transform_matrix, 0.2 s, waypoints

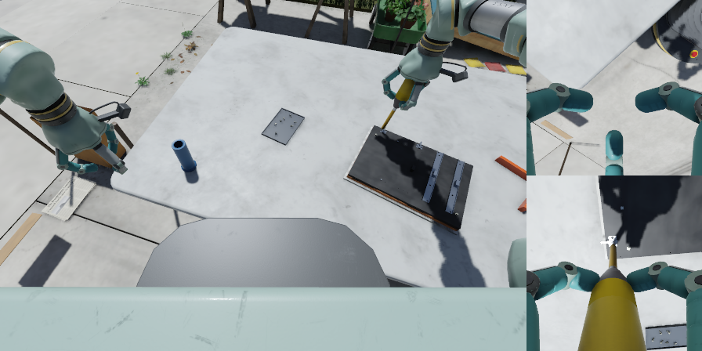R 626 -395 907, -2 -2 -100, -38 92 -1, 28, tips 0 -23 132, 19 10 132, -19 10 132. L 385 346 939, 0 0 -100, -50 -86 0, 44, tips 0 30 133, 26 -15 133, -26 -15 133. Base. Head 0 59. Camera 95 0 1367, 52 0 -86, 0 -100 0
right matrix: -0.925 -0.380 -0.024 0.626 -0.380 0.925 -0.016 -0.395 0.028 -0.005 -1.000 0.907; gripper: 0.028; thumb: 0.000 -0.023 0.132; index: 0.019 0.010 0.132; middle: -0.019 0.010 0.132
left matrix: 0.865 -0.502 -0.003 0.385 -0.502 -0.865 -0.002 0.346 -0.002 0.003 -1.000 0.939; gripper: 0.044; thumb: 0.000 0.030 0.133; index: 0.026 -0.015 0.133; middle: -0.026 -0.015 0.133
base: 0.000 0.000 0.000
head: 0.001 1.021

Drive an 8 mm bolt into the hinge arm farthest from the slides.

right matrix: -0.925 -0.380 -0.023 0.626 -0.380 0.925 -0.016 -0.397 0.027 -0.006 -1.000 0.904; gripper: 0.013; thumb: 0.001 -0.003 0.117; index: -0.008 -0.009 0.107; middle: 0.002 -0.003 0.115
left matrix: 0.865 -0.502 -0.003 0.384 -0.502 -0.865 -0.002 0.346 -0.002 0.003 -1.000 0.939; thumb: 0.000 0.031 0.133; index: 0.026 -0.015 0.132
head: 0.002 1.021
